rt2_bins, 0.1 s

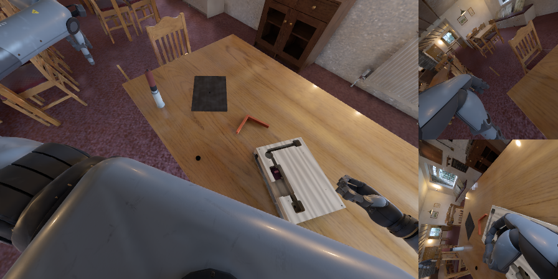R 330 -326 193, 2 100 4, 81 1 -58, 0, tips 18 40 108, 24 50 108, 6 44 72, -13 41 64. L 470 680 304, -1 0 -100, -62 -79 0, 96, tips 17 13 122, 29 -106 123, 6 -107 124, -18 -107 121. Base. Head 21 62. Camera 109 23 647, 44 17 -88, 36 -93 0

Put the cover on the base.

0 126 126 128 128 127 128 254 128 128 128 128 128 128 128 128 128 128 128 128 132 125 128 128 128 127 0 128 128 128 128 128 128 128 128 128 128 128 128 128 128 116 128 128
